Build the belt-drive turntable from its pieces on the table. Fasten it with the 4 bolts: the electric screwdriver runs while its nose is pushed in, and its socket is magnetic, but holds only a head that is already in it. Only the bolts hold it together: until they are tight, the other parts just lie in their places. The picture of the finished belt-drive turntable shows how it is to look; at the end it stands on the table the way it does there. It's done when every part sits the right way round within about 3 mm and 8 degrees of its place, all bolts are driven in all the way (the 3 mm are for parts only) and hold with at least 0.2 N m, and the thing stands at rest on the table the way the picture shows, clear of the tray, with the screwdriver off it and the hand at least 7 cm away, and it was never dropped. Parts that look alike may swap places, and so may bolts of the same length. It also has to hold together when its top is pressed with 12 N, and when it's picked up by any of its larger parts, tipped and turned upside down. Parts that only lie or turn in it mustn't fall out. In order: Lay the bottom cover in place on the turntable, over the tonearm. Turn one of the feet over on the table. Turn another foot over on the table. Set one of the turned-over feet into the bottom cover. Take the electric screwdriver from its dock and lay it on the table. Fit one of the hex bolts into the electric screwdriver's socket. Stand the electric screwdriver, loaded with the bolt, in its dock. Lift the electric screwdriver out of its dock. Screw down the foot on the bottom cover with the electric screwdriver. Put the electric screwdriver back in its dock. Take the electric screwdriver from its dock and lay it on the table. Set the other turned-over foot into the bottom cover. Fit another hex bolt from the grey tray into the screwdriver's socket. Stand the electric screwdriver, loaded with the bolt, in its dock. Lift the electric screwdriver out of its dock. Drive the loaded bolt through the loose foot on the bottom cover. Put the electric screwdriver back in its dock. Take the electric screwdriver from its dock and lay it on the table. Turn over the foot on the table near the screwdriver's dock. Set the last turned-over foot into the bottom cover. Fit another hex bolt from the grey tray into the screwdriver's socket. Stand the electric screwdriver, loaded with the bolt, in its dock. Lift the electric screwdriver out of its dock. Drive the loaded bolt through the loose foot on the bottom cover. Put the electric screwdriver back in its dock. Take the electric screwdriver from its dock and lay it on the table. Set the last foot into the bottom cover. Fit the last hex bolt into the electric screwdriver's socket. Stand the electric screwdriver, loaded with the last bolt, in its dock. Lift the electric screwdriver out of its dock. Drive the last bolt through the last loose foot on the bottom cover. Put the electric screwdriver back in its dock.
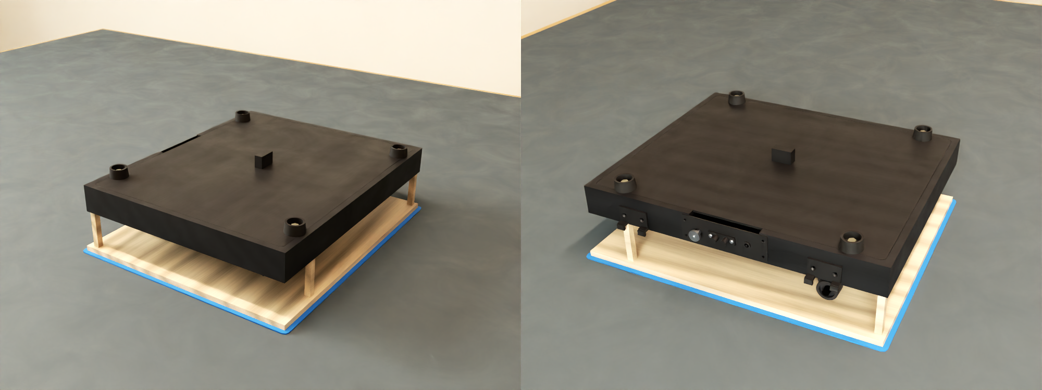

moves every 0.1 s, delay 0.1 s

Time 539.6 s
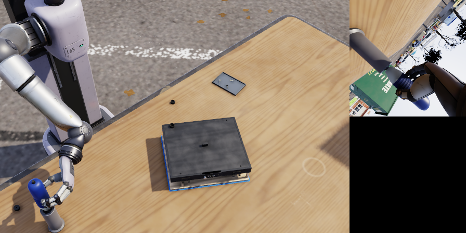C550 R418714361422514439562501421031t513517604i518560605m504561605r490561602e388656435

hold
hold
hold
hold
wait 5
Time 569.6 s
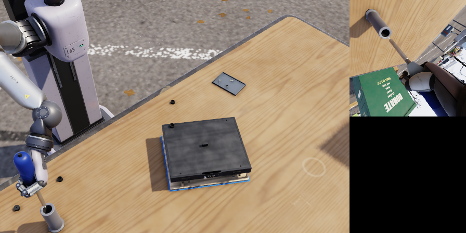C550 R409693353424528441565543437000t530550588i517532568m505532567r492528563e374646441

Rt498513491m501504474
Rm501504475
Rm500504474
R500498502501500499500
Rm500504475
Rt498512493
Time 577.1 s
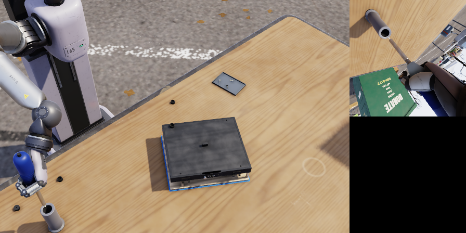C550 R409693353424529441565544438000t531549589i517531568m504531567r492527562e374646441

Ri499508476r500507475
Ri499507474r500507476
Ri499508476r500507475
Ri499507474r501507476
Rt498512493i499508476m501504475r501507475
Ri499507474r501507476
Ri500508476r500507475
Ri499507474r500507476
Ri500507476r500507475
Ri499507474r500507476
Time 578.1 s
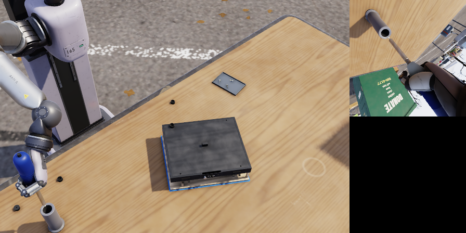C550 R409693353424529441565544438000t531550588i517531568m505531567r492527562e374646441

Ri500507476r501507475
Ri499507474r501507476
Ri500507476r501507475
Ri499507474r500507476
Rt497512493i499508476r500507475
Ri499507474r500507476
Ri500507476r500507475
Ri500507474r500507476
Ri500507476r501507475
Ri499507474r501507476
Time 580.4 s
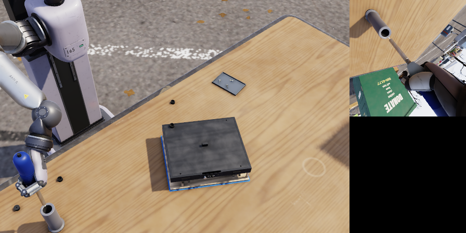C550 R409693353424529441565544438000t531550588i517531568m505531567r492527563e374646441

Ri499507474r501507476
Ri500507476r501507475
Ri500507474r500507476
Ri500507476r500507475
Ri499507474r500507476 B500504500
Ri499508476r500507475 B500513500
Ri499507474r500507476 B500527500
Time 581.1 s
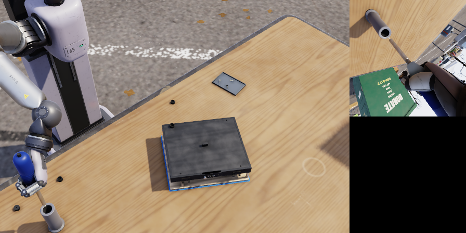C550 R409693353424529441565544438000t531550588i517531568m505531567r492527562e375646442

Ri500507476r501507475 B500541500
Ri500507474r501507476 B500552500
Ri500507476r501507475 B500560500
Ri499507474r500507476 B501565500
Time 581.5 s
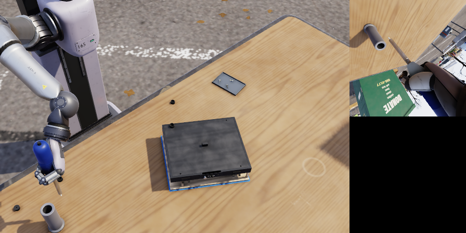C550 R423693365424529441565544438000t531550588i517531568m505531567r492527563e390646455

Ri499508476r500507475 B501566500
Ri499507474r500507476 B500564500
Ri500507476r500507475 B500559500
Ri500507474r500507476 B500551500
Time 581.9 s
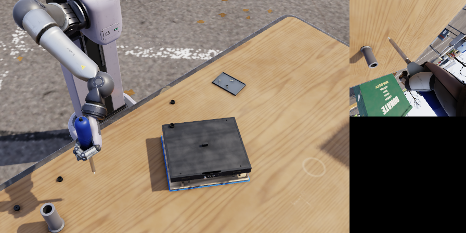C550 R443693383424528441565544438000t531550588i517531568m505531567r492527562e410646472

Ri500507476r501507475 B501540500
Ri499507474r501507476 B500527500
Ri500508476r501507475 B500513500
Ri499507474r500507476
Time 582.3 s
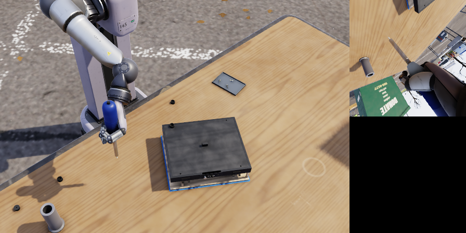C550 R455692393424528441565544438000t531550588i517531568m505531567r492527563e419647480

Ri500507476r500507475
Ri499507474r500507476
Ri500508476r501507475
Ri499507474r501507476
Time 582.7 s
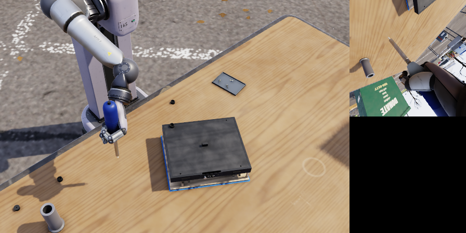C550 R454693392424529441565544438000t531550588i517531568m505531567r492527562e419647480

Ri500507476r501507475
Ri499507474r500507476
Ri500507476r500507475
Ri499507474r500507476
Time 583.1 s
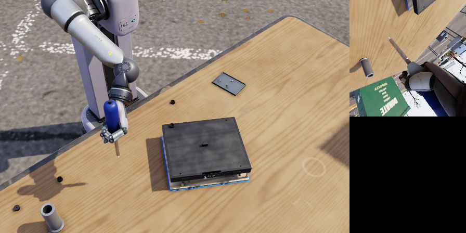C550 R454693392424529441565544438000t531550588i517531568m505531567r492527562e419646480

Ri500508476r500507475
Ri499507474r500507476
Ri500507476r501507475
Rt498512492i499507474r501507476
Ri500508476r501507475
Ri499507474r500507476
Ri500507476r500507475
Rt498511494i499507474r500507476
Ri500508476r500507475
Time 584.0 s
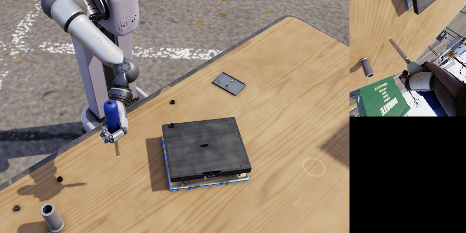C550 R454693392424529441565544438000t531550587i517531568m505531567r492527562e419646480

R504498506i499507474r501507476
R509499511i500508476r501507475
R518500519i499507474r501508476
R526500526i500508476r500507475
R534501534i499507474r500507476
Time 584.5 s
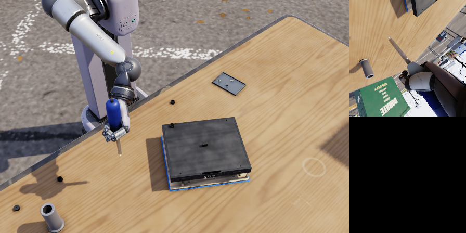C550 R457693395424529441565544438000t531550588i517531568m505531567r492527562e421645481

R540501540501500499500i500508476r500507475e521492508
R544502545i499507474r500508476
R546503548i500508476r500507475
R547504549t497511494i500507474r500508476e530494511
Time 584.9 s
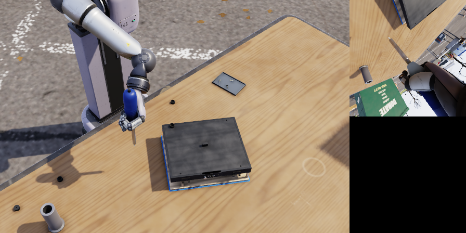C550 R469694407425529441565543438000t531550588i517531568m505531567r492527562e428642484

R547504550501499499500i500508476r501508475
R547504548i499507474r501508476
R545504547i500508476r501508475
R543504543501500500500i499507474r500508476e532502512
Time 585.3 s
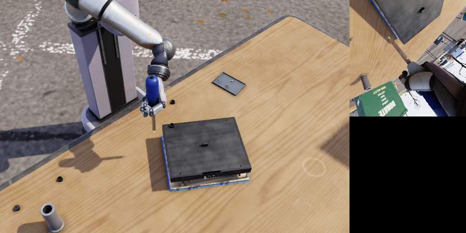C550 R483696421425530441566543439000t531550588i517531568m505531567r493527562e438641488

R539504539i500508476r500508475
R533507533i500507474m500505475r500508476
R526512528501500499500i500508476r500508475
R517514519i500507474r500508476
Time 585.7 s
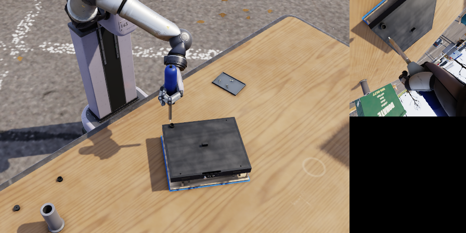C550 R494698432425530441566544439000t531550588i517531568m504531567r492527562e447642492

R509516512i500508476r500508475
R504512506i499507474r500508476
Ri500508476r500508475
Ri499507474m501505475r500508476
